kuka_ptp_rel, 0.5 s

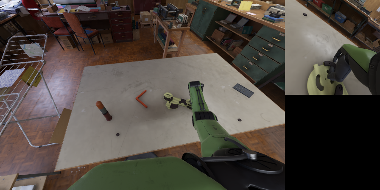R joints 33 25 48 -108 148, 460 -460 767, 14 -7 -99, -96 -26 -12, 10, tips 18 29 106, 18 65 108, 7 43 71, -10 41 62. Torso joints 721. Base. Head -5 54. Camera 123 -7 1467, 59 -5 -81, -9 -100 0

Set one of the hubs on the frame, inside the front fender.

PTP_REL {A1 -2.81, A2 0.82, A3 8.32, A4 -3.75, A5 -0.11}
GRIP(10.8)
SET_middle({middle_x 0.0, middle_y 0.0, middle_z 0.9})
SET_ring({ring_x 0.0, ring_y -0.4, ring_z 1.3})
